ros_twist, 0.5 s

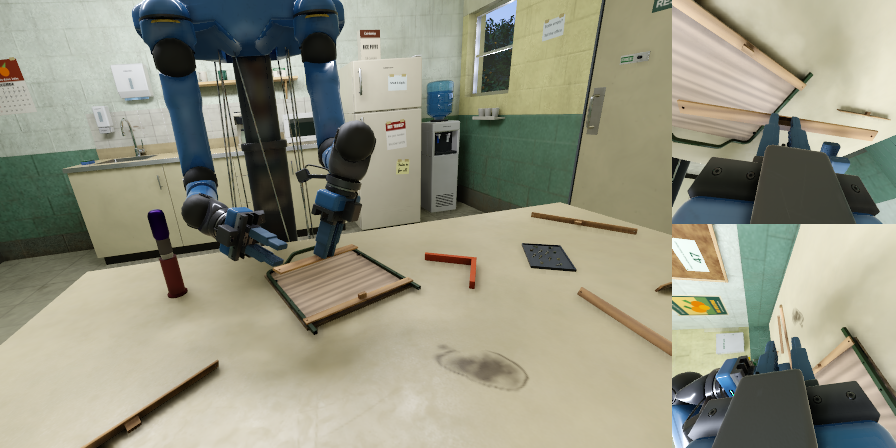R 639 13 170, 68 69 -27, 0 -36 -93, 22. L 606 109 147, 1 -34 -94, 71 -65 25, 17. Base. Camera 1201 37 412, -93 16 -33, 19 98 -8

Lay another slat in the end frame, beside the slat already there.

right_twist: {linear: {x: 0.000, y: 0.000, z: 0.000}, angular: {x: 0.00, y: 0.00, z: 0.00}}
right_gripper: {position: 0.022}
left_twist: {linear: {x: -0.041, y: 0.058, z: -0.093}, angular: {x: 0.34, y: -0.09, z: -0.47}}
left_gripper: {position: 0.000}
cmd_vel: {linear: {x: 0.000, y: 0.000}, angular: {z: 0.000}}
